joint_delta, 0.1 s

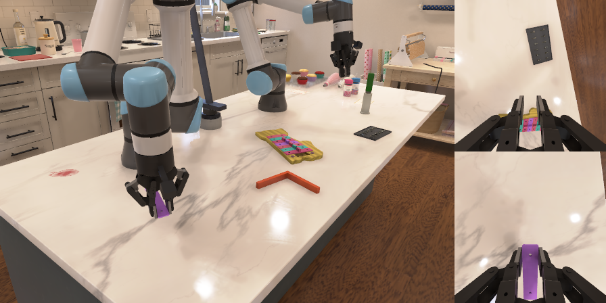R joints -50 10 115 117 89 -25, 460 -688 105, -8 12 -99, -44 -90 -7, 25. L joints -9 -22 125 114 82 -120, 451 313 255, 21 -10 -97, 90 -37 23, 21. Camera 979 -1115 516, -57 72 -39, 78 62 1

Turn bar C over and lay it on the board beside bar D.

R535512460375476533490 L537485544591459489500
